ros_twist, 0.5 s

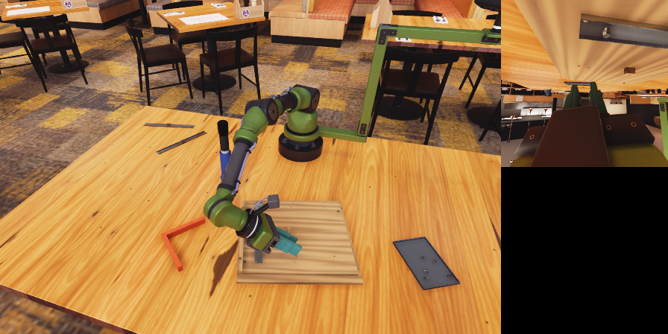R 525 84 69, -29 74 -61, -85 -49 -19, 22. Camera 1059 164 720, -75 -26 -60, -31 95 -2

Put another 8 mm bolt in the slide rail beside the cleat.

twist: {linear: {x: -0.040, y: 0.182, z: 0.002}, angular: {x: -0.30, y: -0.61, z: 0.90}}
gripper: {position: 0.022}
